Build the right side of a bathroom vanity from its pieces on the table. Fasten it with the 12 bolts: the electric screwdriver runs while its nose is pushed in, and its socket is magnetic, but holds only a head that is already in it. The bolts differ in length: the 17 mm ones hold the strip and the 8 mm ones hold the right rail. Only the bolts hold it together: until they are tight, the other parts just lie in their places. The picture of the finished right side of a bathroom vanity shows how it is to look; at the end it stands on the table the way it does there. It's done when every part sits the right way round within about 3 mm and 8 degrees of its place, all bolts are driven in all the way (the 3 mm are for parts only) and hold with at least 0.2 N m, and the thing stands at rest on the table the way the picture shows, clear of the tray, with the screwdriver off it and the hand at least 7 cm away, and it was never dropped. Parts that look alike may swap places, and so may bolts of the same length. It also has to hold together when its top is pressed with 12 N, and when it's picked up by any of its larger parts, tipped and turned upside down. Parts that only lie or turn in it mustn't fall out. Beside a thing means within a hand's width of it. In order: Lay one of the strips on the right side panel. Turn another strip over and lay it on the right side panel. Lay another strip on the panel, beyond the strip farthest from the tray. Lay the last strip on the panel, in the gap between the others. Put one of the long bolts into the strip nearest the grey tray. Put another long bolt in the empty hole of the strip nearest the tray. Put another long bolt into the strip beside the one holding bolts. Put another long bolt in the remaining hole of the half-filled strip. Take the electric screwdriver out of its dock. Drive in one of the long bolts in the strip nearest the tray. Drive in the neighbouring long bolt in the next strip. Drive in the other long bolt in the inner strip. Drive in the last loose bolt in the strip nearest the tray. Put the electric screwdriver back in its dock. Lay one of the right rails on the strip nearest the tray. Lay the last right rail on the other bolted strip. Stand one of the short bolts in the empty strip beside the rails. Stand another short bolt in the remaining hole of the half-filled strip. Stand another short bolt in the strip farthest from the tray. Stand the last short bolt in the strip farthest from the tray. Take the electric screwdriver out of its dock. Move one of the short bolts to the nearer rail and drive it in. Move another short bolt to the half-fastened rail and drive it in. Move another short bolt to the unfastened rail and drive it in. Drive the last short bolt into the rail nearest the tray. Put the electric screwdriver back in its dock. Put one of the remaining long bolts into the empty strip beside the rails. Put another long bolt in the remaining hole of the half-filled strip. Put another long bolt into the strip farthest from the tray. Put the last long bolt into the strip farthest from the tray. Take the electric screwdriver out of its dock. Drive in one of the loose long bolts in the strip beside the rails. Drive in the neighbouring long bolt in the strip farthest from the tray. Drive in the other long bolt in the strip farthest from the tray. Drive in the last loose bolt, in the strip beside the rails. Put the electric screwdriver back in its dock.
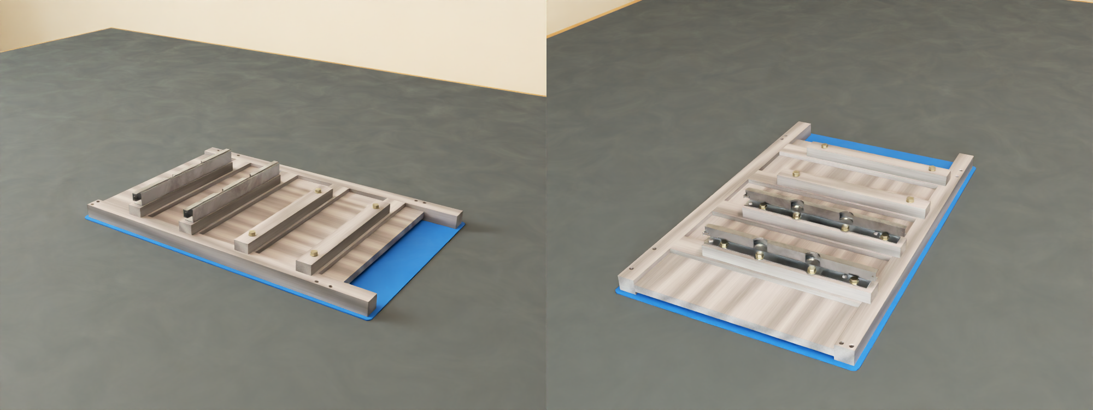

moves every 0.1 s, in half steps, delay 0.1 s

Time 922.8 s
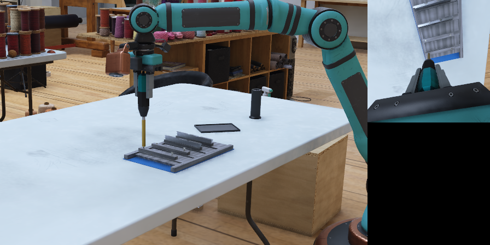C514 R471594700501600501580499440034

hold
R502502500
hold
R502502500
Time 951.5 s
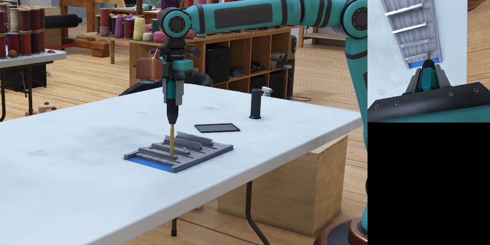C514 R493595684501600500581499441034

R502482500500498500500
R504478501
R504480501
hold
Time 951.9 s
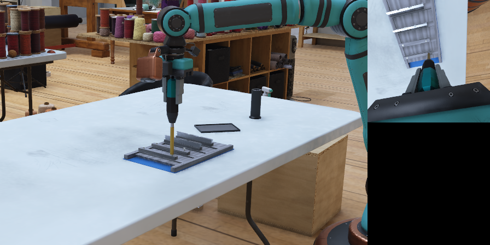C514 R493594683501600500582499443034

hold
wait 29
R504488501
R504476503
R512470514
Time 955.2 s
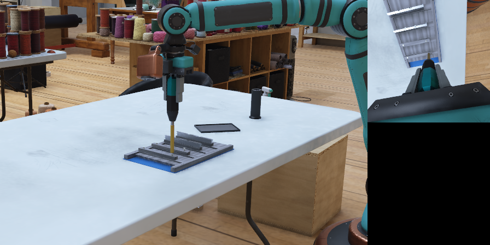C514 R493593683501600500582499443034

R526474532500502500500
R538482546500504500500
R543488553500506500500
R540492546
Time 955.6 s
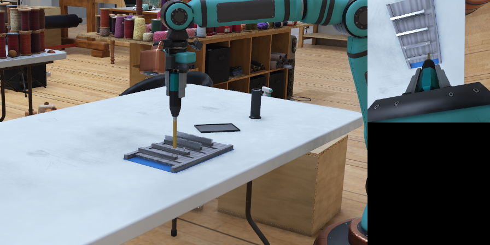C514 R496590687501600500582499442034

R529494535
R521494523500502500500
hold
hold
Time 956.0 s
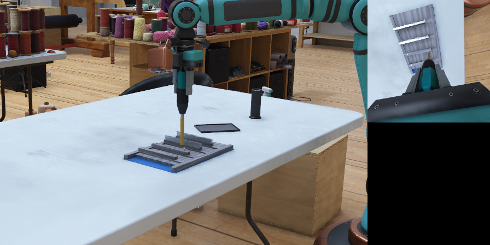C514 R500589693501600500580499441034

hold
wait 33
R504496503
R507500507
R508506511
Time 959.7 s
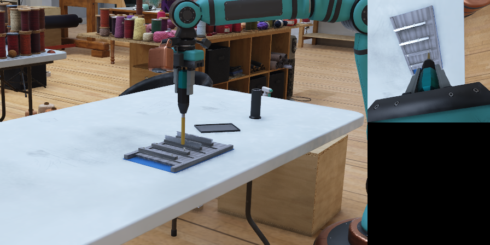C514 R501589694501600500580499440034

R508510511
R507510507
hold
hold
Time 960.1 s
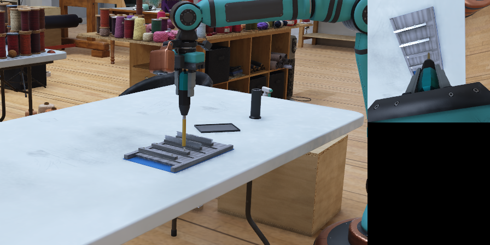C514 R502591696501600500580499440034

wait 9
R504496501
R504498501
R504502501
R504504503
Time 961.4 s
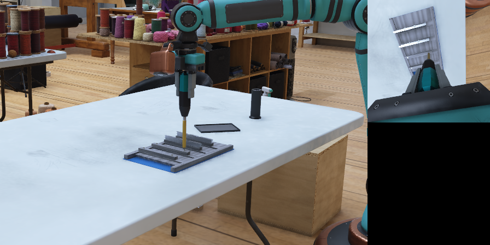C514 R502592696501600500580499440034

R504504503
R502502500
R502500500
R502500500
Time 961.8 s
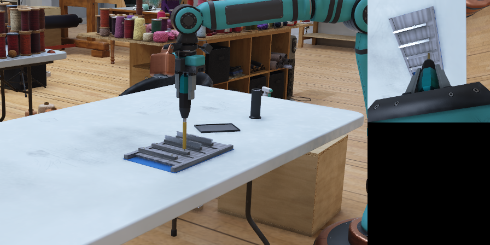C514 R502593696502600500580499440034

hold
hold
R504500501
hold
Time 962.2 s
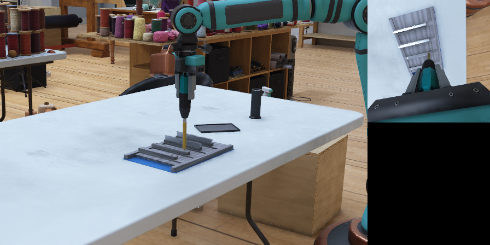C514 R502593696502600500580499440034

R504502501
hold
hold
hold
